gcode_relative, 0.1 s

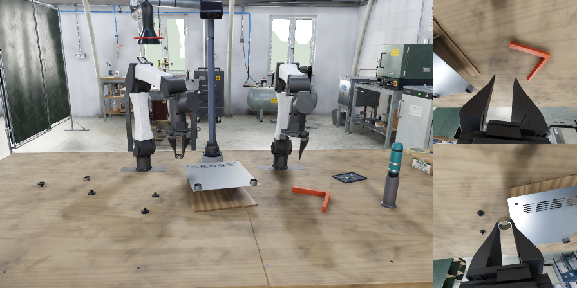R 266 -130 132, 26 6 -96, -20 98 1, 25. L 340 278 141, 24 -12 -96, 38 92 -2, 38. Camera 1451 -45 502, -96 4 -27, 4 100 0

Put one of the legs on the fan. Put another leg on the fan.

T1 G91 G1 X-3.6 Y9.8 Z-3.1 A0.1 B-0.2 C1.3 S23.0
T2 G91 G1 X0.0 Y0.0 Z0.0 A0.0 B0.0 C0.0 S37.5
